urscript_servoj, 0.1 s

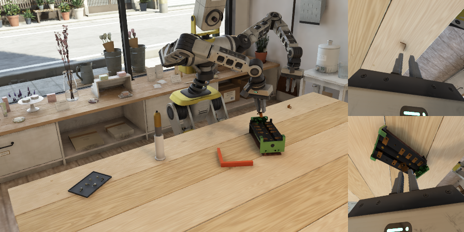R joints 114 13 -124 78 -44 60 113, 491 -8 177, -7 28 -96, -92 -38 -5, 13. L joints 35 114 -59 128 -83 62 -47, 241 428 108, -2 -4 -100, -90 -43 4, 17. Torso joints 366. Base. Camera 1536 -977 760, -82 42 -40, 48 88 -5
servoj([1.9839, 0.2226, -2.1692, 1.3581, -0.7750, 1.0421, 1.9694]) # right
rq_move(224) # right
servoj([0.6103, 1.9841, -1.0242, 2.2265, -1.4550, 1.0879, -0.8180]) # left
rq_move(216) # left
set_torso([0.366])
set_base([0.000, 0.000, 0.0000])

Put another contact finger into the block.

servoj([1.9580, 0.1221, -2.2262, 1.1969, -0.7306, 1.1085, 2.2079]) # right
rq_move(254) # right
servoj([0.5750, 1.9644, -1.0991, 2.2121, -1.5691, 0.9938, -0.9758]) # left
set_base([0.000, 0.000, 0.0001])
